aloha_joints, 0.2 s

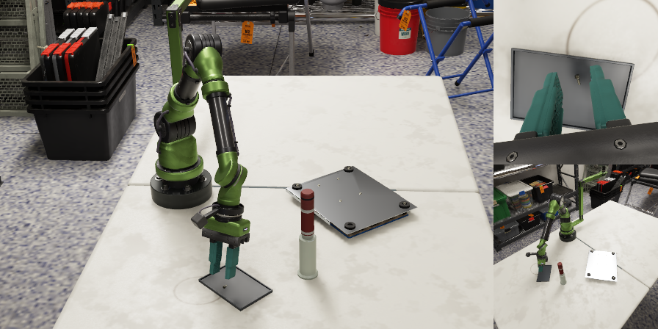R joints 47 31 -17 107 -18 37 -129, 178 -417 53, -10 -27 -96, -91 42 -3, 30. Camera 422 -1718 1019, -12 87 -47, 99 11 -4
[0.826, 0.539, -0.292, 1.876, -0.308, 0.652, -2.253, 0.32]

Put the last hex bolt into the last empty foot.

[0.830, 0.571, -0.288, 1.874, -0.330, 0.604, -2.276, 0.32]
